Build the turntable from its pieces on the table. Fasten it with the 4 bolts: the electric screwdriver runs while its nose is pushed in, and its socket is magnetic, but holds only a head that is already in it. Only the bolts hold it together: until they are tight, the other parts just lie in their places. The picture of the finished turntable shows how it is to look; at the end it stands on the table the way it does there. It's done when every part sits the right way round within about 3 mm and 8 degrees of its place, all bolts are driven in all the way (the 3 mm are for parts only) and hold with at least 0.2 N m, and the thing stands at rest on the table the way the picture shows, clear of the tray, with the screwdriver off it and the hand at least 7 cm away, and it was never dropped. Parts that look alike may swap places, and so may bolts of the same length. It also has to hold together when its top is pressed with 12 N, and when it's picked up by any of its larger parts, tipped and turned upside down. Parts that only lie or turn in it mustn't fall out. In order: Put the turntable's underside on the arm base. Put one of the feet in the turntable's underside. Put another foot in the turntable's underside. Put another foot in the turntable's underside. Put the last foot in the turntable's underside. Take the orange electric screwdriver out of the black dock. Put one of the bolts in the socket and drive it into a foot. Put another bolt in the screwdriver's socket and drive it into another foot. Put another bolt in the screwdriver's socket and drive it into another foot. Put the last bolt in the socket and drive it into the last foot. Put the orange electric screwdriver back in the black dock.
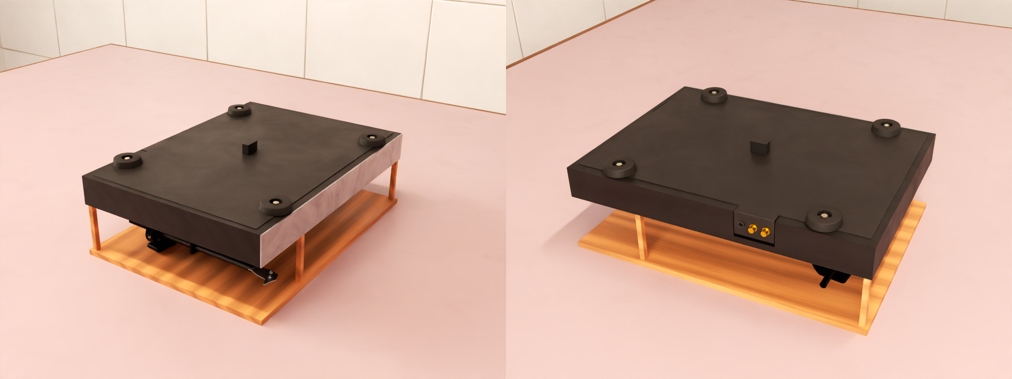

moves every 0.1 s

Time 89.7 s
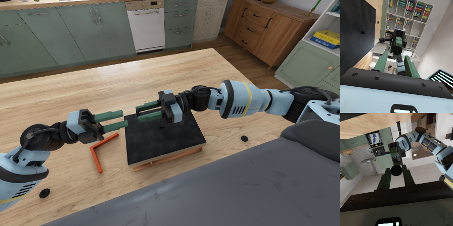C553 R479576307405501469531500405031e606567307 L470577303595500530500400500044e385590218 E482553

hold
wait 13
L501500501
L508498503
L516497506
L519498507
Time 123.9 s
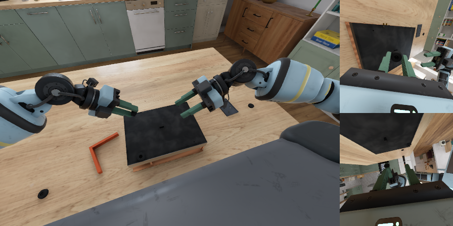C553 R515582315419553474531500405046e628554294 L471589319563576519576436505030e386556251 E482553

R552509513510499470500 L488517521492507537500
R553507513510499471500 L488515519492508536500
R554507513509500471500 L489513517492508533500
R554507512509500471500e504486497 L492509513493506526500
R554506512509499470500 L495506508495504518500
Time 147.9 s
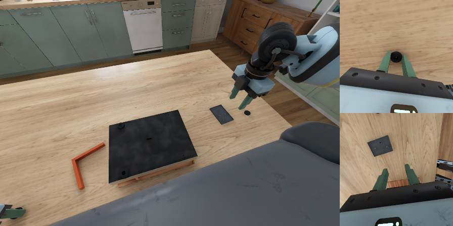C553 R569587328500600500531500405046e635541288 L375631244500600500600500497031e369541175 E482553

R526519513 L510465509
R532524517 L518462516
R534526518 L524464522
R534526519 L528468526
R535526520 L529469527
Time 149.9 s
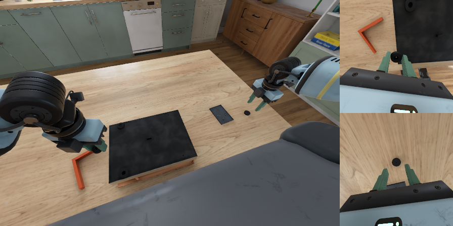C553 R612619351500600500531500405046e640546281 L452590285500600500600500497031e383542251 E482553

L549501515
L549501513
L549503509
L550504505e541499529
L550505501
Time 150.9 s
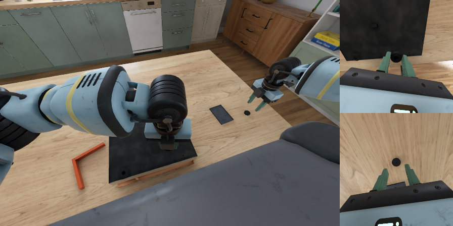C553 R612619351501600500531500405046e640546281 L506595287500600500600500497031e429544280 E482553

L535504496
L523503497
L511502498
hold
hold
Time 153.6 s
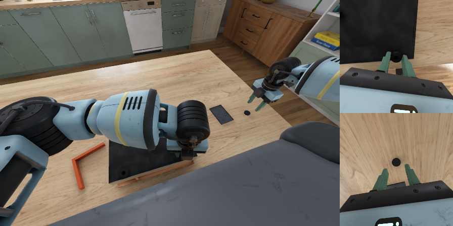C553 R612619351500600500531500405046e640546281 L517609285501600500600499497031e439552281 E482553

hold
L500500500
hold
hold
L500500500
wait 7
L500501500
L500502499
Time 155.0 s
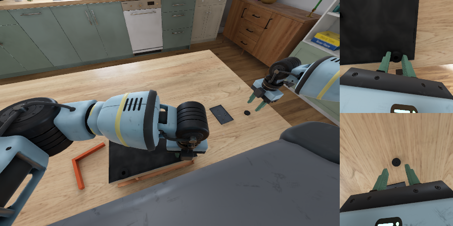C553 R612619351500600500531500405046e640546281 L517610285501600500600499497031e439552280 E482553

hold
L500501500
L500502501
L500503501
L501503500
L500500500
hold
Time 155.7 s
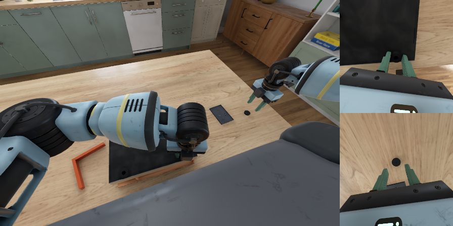C553 R612619351501600500531500405046e640546281 L517610285500600500600500497031e440553281 E482553

hold
hold
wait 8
L500500500500500500512
hold
hold
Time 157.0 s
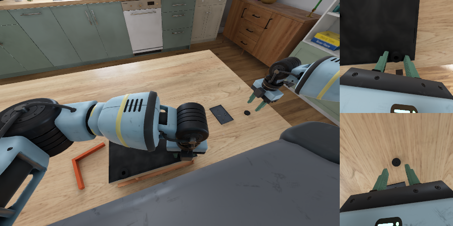C553 R612619351500600500531500405046e640546281 L517610285501600500600499497043e439553280 E482553

hold
hold
hold
hold
hold
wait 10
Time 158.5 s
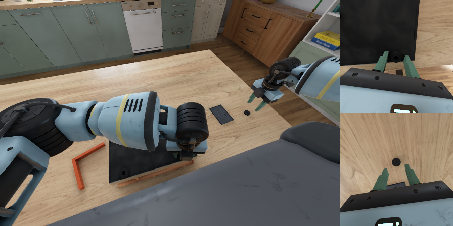C553 R612619351500600500531500405046e640546281 L517610285501600500600499497043e439553280 E482553

hold
hold
hold
hold
hold
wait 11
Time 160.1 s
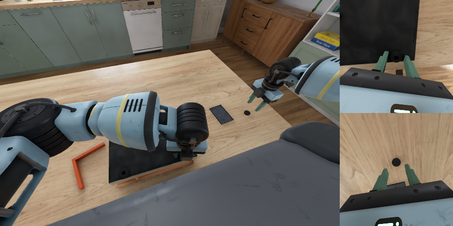C553 R612619351500600500531500405046e640546281 L517610285501600500600499497043e439553280 E482553

hold
hold
hold
hold
hold
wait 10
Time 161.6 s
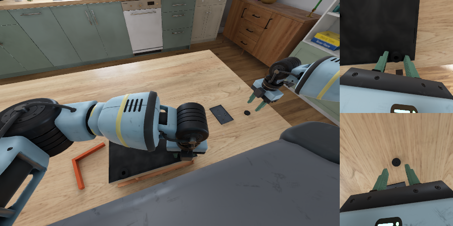C553 R612619351500600500531500405046e640546281 L517610285501600500600499497043e439553280 E482553

hold
hold
hold
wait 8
R500507500
R499517500
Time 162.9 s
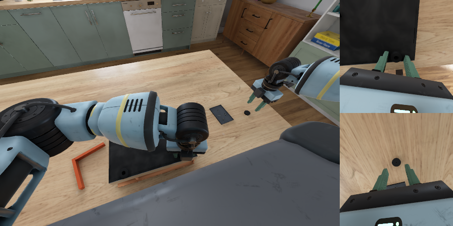C553 R612620351500600500531500405046e640546281 L517610285501600500600499497043e439553280 E482553

R499526500
R499529500
R500525499
R500518499
R501509500
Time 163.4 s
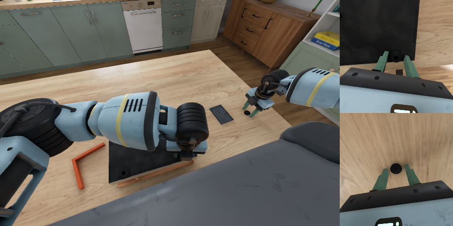C553 R611633351500600500531500405046e638550283 L517610285501600500600499497043e439553280 E482553

R500503500
hold
R500500500500500500497
hold
hold
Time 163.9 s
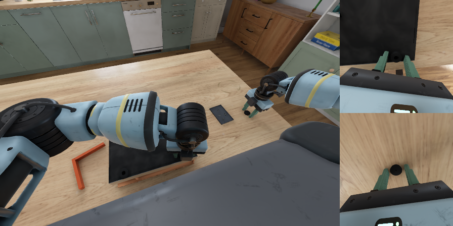C553 R612634351501600500531500405043e637550284 L517610285501600500600499497043e439553280 E482553

R500500500500500500497
hold
R500500500500500500497
hold
R500500500500500500497
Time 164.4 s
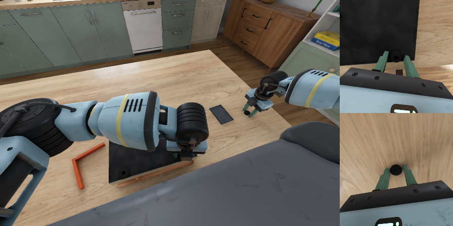C553 R612634351501600500531500405034e637550284 L517610285501600500600499497043e439553280 E482553

hold
R500500500500500500497
hold
R500500500500500500497
hold
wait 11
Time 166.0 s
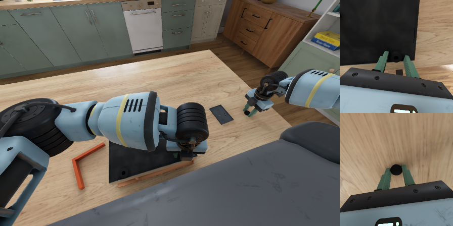C553 R612634351501600500531500405031e637550284 L517610285501600500600499497043e439553280 E482553

hold
hold
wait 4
R500494500 L501497500
R501483500 L501492500
R492474498499500503500 L498484501501500498504
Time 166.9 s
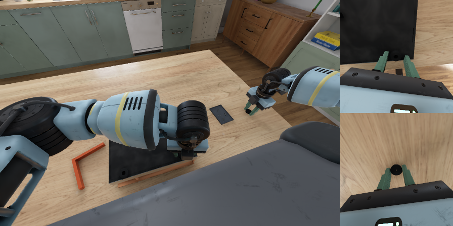C553 R611629351500600500531500405031e638549283 L517608285501600500600499497045e440552280 E482553

R477471493498500507500 L493476502502499494500
R462474488496500511500 L485473506504496485497
R453479485495500514500 L474476511506494474500
R448483483494500516500 L466479515508493467500
R447483482494500517500 L464480516508493464500
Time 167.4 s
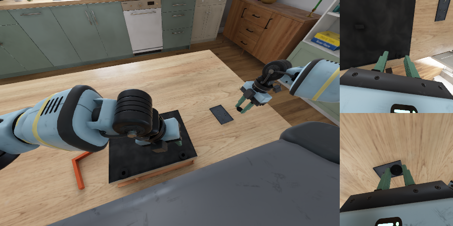C553 R589617343477597492531500405031e639547282 L505595290541590512591458503044e412555272 E482553

R448482482494500517500 L465480514507493464500
R449481483495500517500 L464480514506494464500
R449481483495500517500e497499505 L463479514506495464500e450526430
R451482484494500516500 L463477514505495464500
R453481485495500516500 L463476514504496465500
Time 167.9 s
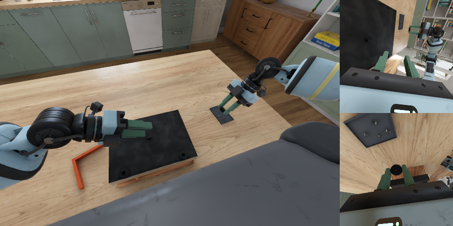C553 R562606334449584483531500405031e638547284 L485583297585545526546411504044e382570237 E482553

R455483485495500515500 L464477514504497466500
R456483485495500515500 L466479513504497469500
R453483484494500516500 L471483511503498474500
R450483483494500516500 L478488508502499480500
R449483482495500516500 L489494504501499488500
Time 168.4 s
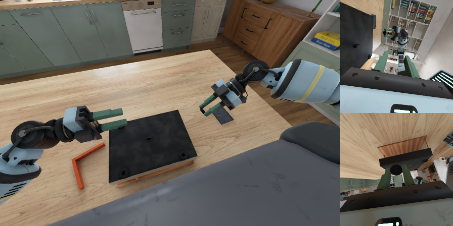C553 R536597326428565476531500405031e634551288 L470574303595502531502400500044e382584219 E482553

R450481483495500517500e488510512 L497498501
R450480482495500517500
R450480482495500517500
R450480483494500517500
R451479485494500517500
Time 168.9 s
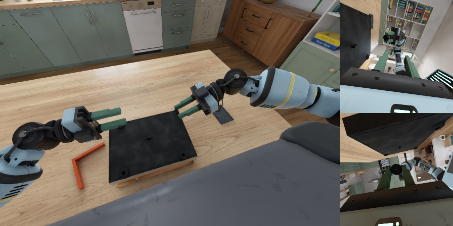C553 R509586316412536471532500405031e626559295 L470573303595500531500400500044e383586218 E482553

R452480484495500516500
R453480483495501516500e474522512
R454480483495501516500
R458481485495500516500
R466485488496500513500
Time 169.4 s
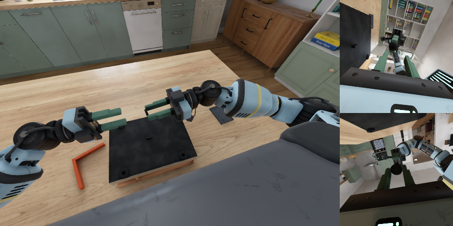C553 R484576308405507469531500405031e611573301 L470574303595500531500400500044e383586218 E482553

R475489492497500509500
R487494496
hold
R500500500
hold
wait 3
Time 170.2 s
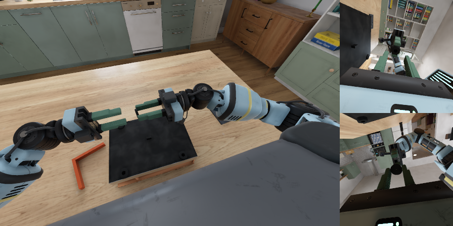C553 R479574306405501469531500405031e605578302 L470574303595500531500400500044e383586218 E482553

hold
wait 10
L505500502
L513501505
L518502506
L519502507
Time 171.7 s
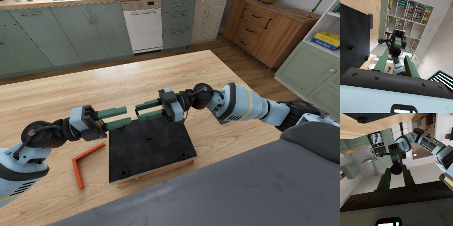C553 R479574306405501469531500405031e606578302 L474574304595500531500400500044e384587221 E482553

L516501506
L512501504
L506501502
hold
L501500500
L500500500500500500497
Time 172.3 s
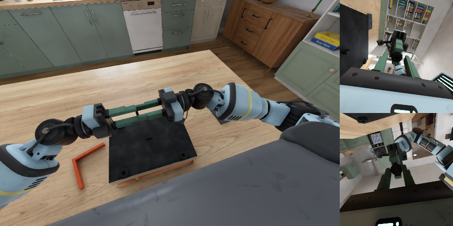C553 R479574306405501469531500405031e606578302 L480575306595500531500400500044e387588225 E482553

hold
hold
L500500500500500500497
hold
L500500500500500500497
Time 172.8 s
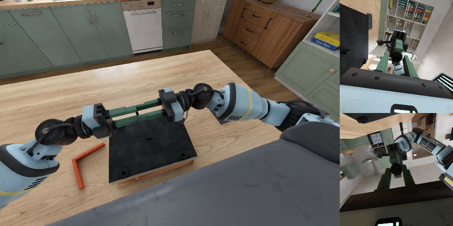C553 R479574306405501469531500405031e606578302 L480575306595500531500400500038e387588225 E482553

hold
L500499500500500500497
hold
L500500500500500500497
hold
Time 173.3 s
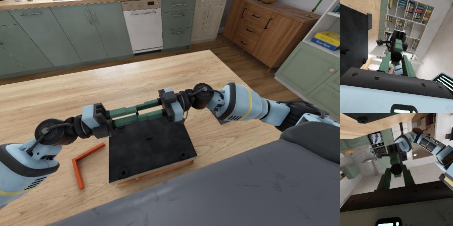C553 R479574306405501469531500405031e606578302 L480575306595500531500400500030e387588225 E482553

L500501500500500500497
hold
hold
L500500500
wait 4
R500500500500500501515
hold
hold
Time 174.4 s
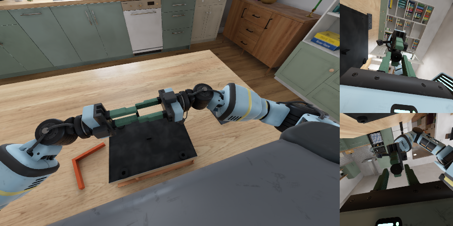C553 R479574306405500469531500405046e605578302 L480575306595500531500400500030e387588225 E482553

hold
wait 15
R504500501 L498501499500500501500
R512500504 L492502498500500503500
R523501507500500498500 L494506501499501510500e492487505
R534503510502500492500 L508513510497502522500e495476527
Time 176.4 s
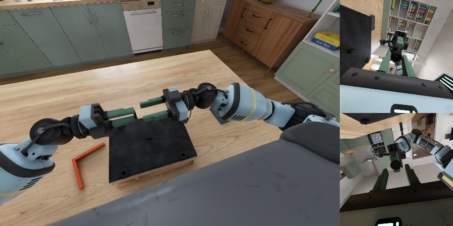C553 R485574308405502469531500405046e610577300 L478576306595507530507400500030e385585226 E482553

R542505513505500486500 L521518518496502531500
R547508513507500479500 L525519521496503536500
R549510512508500474500 L523520522496503538500
R550510511509500472500 L522519522495504538500
R550511511510500471500e520462490 L522518522494505538500
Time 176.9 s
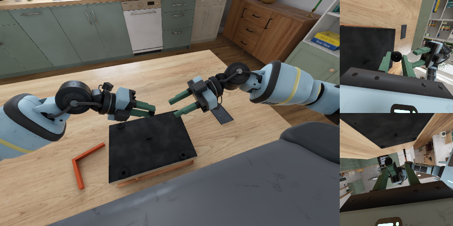C553 R510579314414542472531500405046e627556296 L490586317573565522565424504030e392563255 E482553

R551511511510500471500 L521517522494506538500
R552510513509500471500 L521517521493507537500
R552510512509500471500 L520517519492507536500
R552508513509499471500 L518513518492507533500
R552508513509499471500 L515509514493506526500
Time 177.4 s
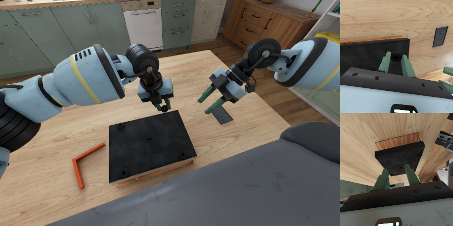C553 R537584321448584483531500405046e633545291 L500595329518598505598482500030e429543280 E482553

R553506513509500471500 L511506510495504519500
R552505512509499472500 L505504505497502510500
R548504510509499474500
R538503508507499478500 L500501500
R527502506505499484500
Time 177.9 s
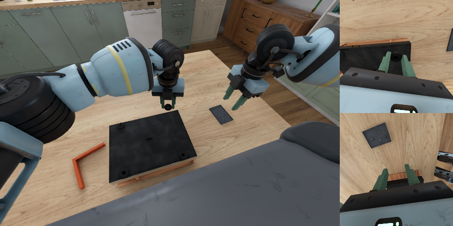C553 R564587327493600498531500405046e634542289 L503597332500600500600500497030e444540282 E482553

R514502503502499491500
hold
R500500500500500500500
R499500500
hold
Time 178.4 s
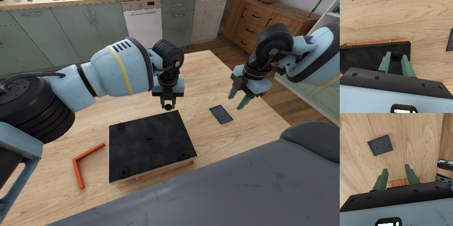C553 R567587328500600500531500405046e634542290 L503597331500600500600500497030e444540282 E482553

hold
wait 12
L500504500
L500510500
L501518500
L501524500
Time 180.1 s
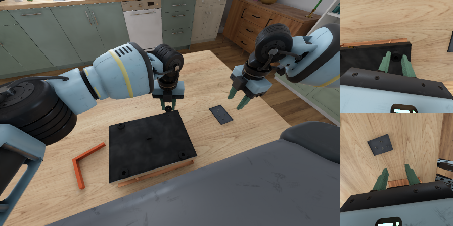C553 R567587328500600500531500405046e634542290 L504601332500600500600500497030e444543282 E482553

L501524500
L500519500
L500512500
L500506500
L500503500
